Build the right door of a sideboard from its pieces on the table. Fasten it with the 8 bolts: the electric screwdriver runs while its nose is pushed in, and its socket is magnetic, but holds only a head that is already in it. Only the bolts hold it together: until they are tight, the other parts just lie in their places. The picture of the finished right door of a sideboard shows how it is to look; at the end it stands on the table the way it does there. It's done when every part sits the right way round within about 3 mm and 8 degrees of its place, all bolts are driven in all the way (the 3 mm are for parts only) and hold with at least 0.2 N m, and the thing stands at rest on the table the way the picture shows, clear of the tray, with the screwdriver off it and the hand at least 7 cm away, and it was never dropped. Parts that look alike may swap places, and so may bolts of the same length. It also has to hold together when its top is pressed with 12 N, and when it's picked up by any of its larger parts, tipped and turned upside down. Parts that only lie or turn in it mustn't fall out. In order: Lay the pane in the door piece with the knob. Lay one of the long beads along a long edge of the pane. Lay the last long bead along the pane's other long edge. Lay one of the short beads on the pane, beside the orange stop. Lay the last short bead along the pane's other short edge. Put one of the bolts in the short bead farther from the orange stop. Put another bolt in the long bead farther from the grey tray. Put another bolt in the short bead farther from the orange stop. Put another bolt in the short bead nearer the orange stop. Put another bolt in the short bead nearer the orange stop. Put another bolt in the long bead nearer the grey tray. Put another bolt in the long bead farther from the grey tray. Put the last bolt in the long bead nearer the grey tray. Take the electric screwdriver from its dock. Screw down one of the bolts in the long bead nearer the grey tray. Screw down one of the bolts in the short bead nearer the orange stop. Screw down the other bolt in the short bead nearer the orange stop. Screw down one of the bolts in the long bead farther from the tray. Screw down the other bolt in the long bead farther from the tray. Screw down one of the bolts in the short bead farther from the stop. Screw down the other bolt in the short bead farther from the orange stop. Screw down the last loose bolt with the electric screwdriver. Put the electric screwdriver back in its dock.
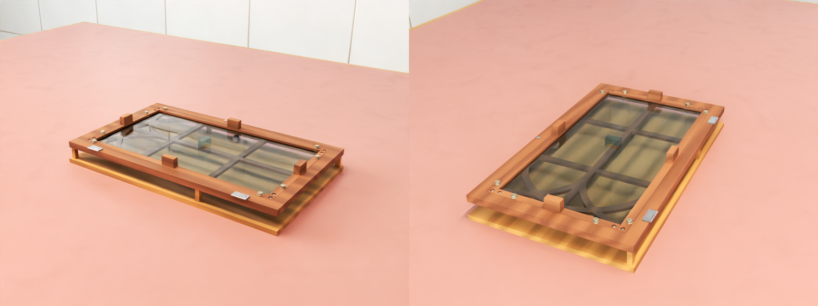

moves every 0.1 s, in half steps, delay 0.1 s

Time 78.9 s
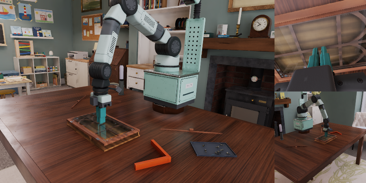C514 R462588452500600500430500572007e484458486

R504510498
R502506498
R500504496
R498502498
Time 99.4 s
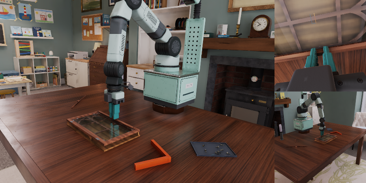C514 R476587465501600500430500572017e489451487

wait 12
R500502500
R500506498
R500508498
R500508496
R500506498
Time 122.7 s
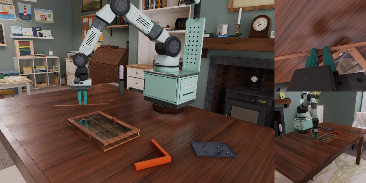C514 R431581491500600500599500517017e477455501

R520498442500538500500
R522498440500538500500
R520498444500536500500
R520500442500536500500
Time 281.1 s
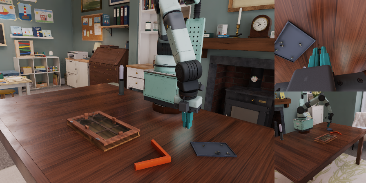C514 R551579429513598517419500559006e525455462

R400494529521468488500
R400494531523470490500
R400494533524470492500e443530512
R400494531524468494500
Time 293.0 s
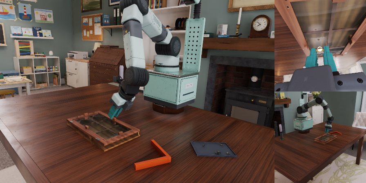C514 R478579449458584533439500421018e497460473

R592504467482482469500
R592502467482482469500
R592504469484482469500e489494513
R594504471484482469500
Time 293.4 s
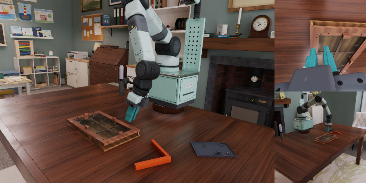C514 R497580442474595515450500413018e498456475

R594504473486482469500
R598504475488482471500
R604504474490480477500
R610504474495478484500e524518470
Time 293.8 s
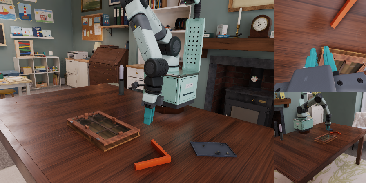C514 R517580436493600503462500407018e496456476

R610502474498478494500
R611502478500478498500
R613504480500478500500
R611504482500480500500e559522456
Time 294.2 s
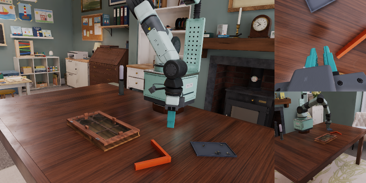C514 R541581431500600500478500402018e505459468

R613504482500480500500
R607506482500482500500
R611506482500482500500
R603514485500486500500
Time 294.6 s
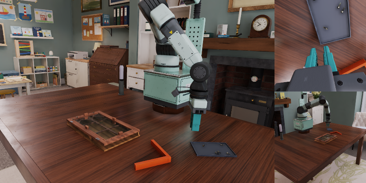C514 R564582427499600501492500400018e518464459

R591524483498490498500
R569538487498494498500
R545548491
R522546496
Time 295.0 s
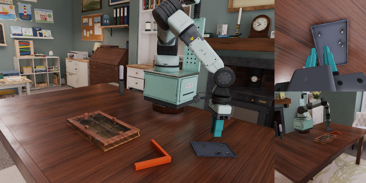C514 R582586424500600500500500400018e532471453

R508536497500500500500e507532489
R500522500
hold
hold
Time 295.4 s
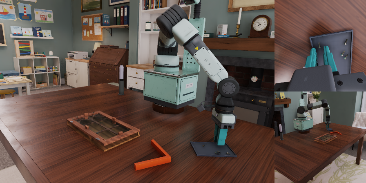C514 R586595424500600500500500400018e535478450

hold
hold
hold
hold
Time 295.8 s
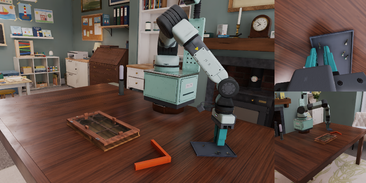C514 R586595424500600500500500400018e535478450

hold
hold
hold
hold
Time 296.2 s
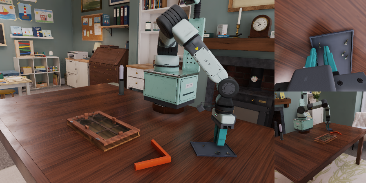C514 R586595424500600500500500400018e535478450

hold
hold
hold
hold
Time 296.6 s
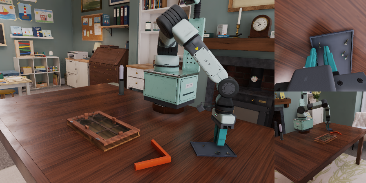C514 R586595424500600500500500400018e535478450

hold
hold
hold
hold
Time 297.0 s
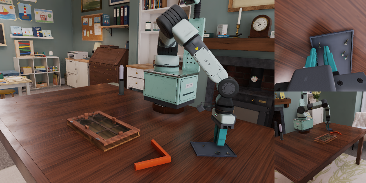C514 R586595424500600500500500400018e535478450

hold
hold
hold
hold
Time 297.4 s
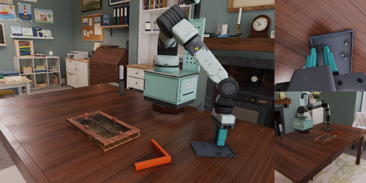C514 R586595424500600500500500400018e535478450

hold
hold
hold
hold
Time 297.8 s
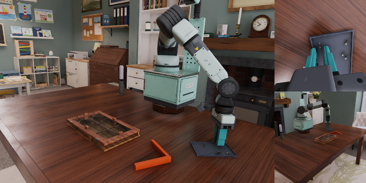C514 R586595424500600500500500400018e535478450

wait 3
R500500500500500500493
R500502498
R500504496500498500500
R500508498
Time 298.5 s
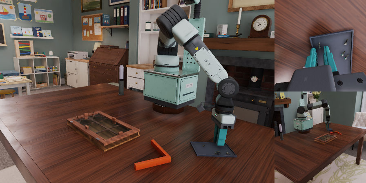C514 R586595424500600500500500400018e535478450

R500510500
R500508500
R500506500
hold
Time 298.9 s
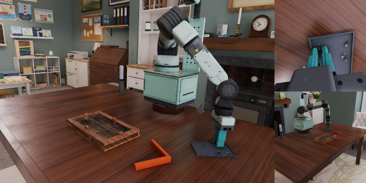C514 R586597423500600500501500400011e535480449

R500504502
R500502500500500500489
hold
hold
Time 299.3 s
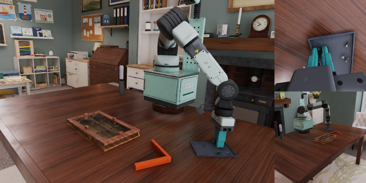C514 R586597423500600500501500400011e535480449

hold
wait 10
R500492502
R500478502
R494456498500500502500
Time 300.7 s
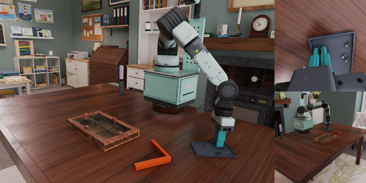C514 R586597423500600500501500400006e535480449

R482440497500502506500
R460436497501504514500
R432444497500504522500
R410458498500506530500
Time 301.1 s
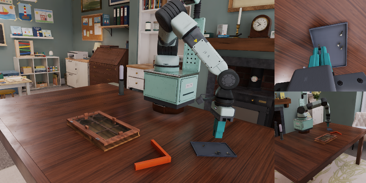C514 R583587423497600500500500400006e534471453

R398474497502508534500e495474512
R398484497503508536500
R396488497503508538500
R396490497503506538500
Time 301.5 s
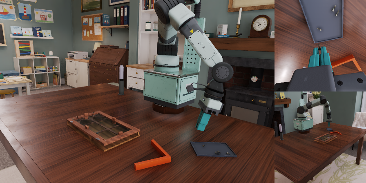C514 R562579423473596502495501400006e532464456

R398492497503506536500
R400492497503508536500
R400492497503508536500e501516492
R402492497505508536500
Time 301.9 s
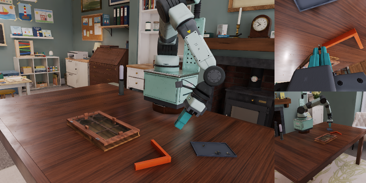C514 R540577422449586506490501401006e534463456

R398494497507508538500
R399494495507506536500
R402492497505506536500
R400492497505506536500
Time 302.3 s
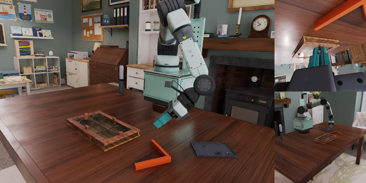C514 R521576422431572512484501401006e534468453

R401492495507508536500
R401496495508508533500
R404498497508506531500e485554487
R410504496506504528500
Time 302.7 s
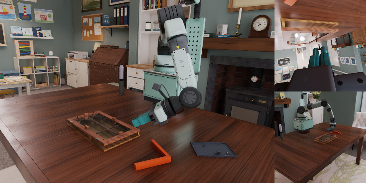C514 R497574421415549520478501402006e533477450

R415512496503504520500
R431524495503502512500
R454536497
R478538500
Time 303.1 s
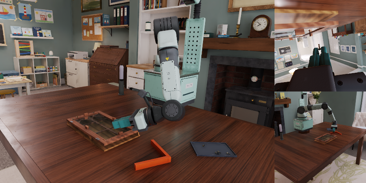C514 R479577420409534524474501403006e529487449

R490534501
R498522500
hold
R502504500
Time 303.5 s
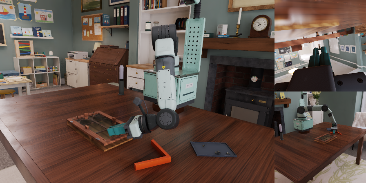C514 R476583420409534524475501403006e528494448

hold
hold
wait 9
R498502498
R498504498
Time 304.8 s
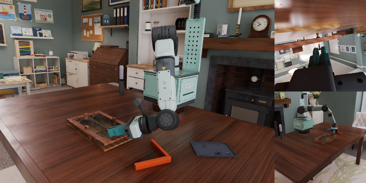C514 R476584420409534524475501403006e528494448

R500506500
R500506500
R500504500
R500504500
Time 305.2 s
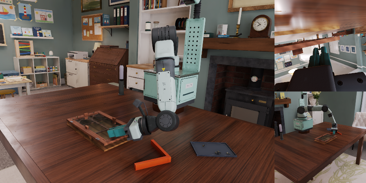C514 R476585420409534524475501403006e528495448

R500504500
R500504500
hold
hold
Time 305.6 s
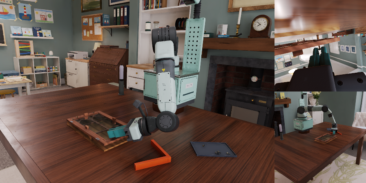C514 R476586420409534524475501403006e528496448

hold
hold
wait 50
R500502500500500500514
R500502500500500500505
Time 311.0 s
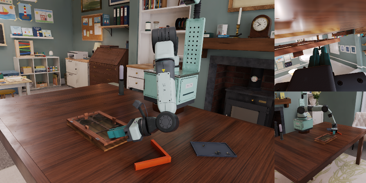C514 R476586420409534524475501403006e528496448

hold
hold
hold
R502488500
